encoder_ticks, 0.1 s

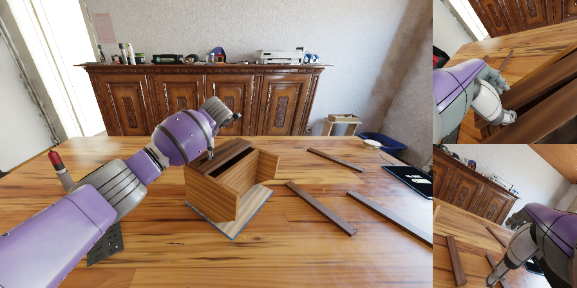R joints 29 73 15 122 55 -49 35, 539 -350 302, 51 13 -85, 86 0 52, 96, tips 15 -12 123, 21 106 124, 4 106 125, -13 107 122. L joints 101 19 -51 64 20 -101 82, 700 206 209, 10 -6 -99, -56 -83 -1, 40, tips 15 -20 125, 23 -74 126, 6 -74 126, -10 -40 66. Torso joints 391. Base. Head 15 28. Camera 187 24 539, 86 23 -47, 26 -97 0
2382,2877,2223,3441,2669,1492,2445,96,15,-12,123,21,106,124,4,106,125,-13,107,122,3200,2260,1467,2775,2277,903,2976,40,15,-20,125,23,-74,126,6,-74,126,-10,-40,66,391,0,0,2048,2218,2363

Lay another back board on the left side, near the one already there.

2382,2877,2223,3441,2669,1492,2445,96,15,-12,123,21,106,124,4,106,125,-13,107,122,3203,2257,1468,2768,2279,902,2971,42,15,-18,125,23,-76,126,7,-76,126,-10,-40,66,391,0,0,2048,2218,2363
